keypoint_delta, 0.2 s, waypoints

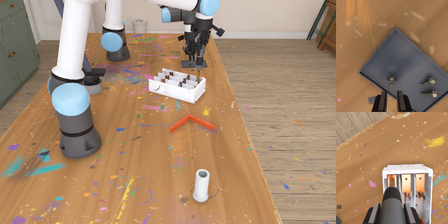R 152 461 1176, -2 100 2, -51 0 -86, 32. L 141 617 1474, 9 99 -9, 71 0 70, 14. Camera 1437, 0 56 83, 100 0 0

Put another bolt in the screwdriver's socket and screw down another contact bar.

R499490501497500490507500506 L502526498
